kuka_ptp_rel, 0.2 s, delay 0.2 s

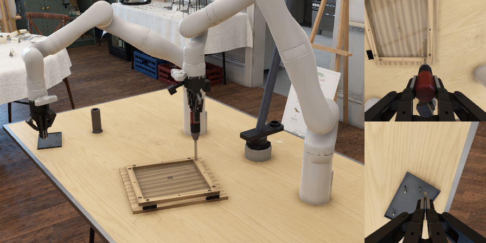R joints -38 60 -31 62 28 65 108, 627 -578 59, 0 3 -100, 98 17 0, 2. L joints 59 25 -10 95 5 61 -52, 237 -77 203, 0 2 -100, -34 -94 -1, 32. Camera 1166 1222 821, -52 -77 -37, -83 56 -2

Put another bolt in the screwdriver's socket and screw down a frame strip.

R: PTP_REL {A1 -2.04, A2 -0.04, A3 -3.21, A4 3.29, A5 -4.57, A6 0.39, A7 0.11}
R: GRIP(0.0)
L: PTP_REL {A1 -0.87, A2 -0.93, A3 -0.01, A4 -2.31, A5 -0.29, A6 3.19, A7 1.19}
L: GRIP(22.3)
